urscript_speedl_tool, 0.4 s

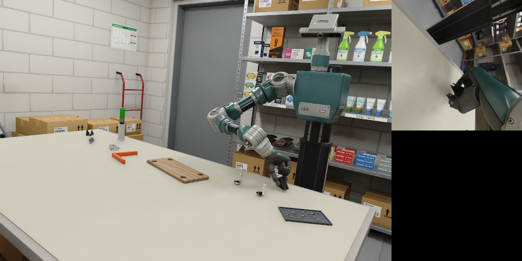R 387 389 1165, 29 87 -40, 81 0 59, 16, tips 15 24 124, 16 65 125, 7 45 63, -10 42 56, -22 42 51. Base. Camera 420, 2 18 98, 100 -9 0

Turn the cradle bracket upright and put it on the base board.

speedl(in_tool([-0.014, -0.001, -0.013, 0.00, 0.66, 0.00]), a=5)
rq_move(252)
set_thumb([0.000, 0.000, 0.000])
set_index([0.000, 0.000, 0.000])
set_middle([0.000, 0.000, 0.000])
set_ring([0.000, 0.000, 0.000])
set_little([0.000, 0.000, 0.000])
set_base([0.000, 0.000, 0.000])
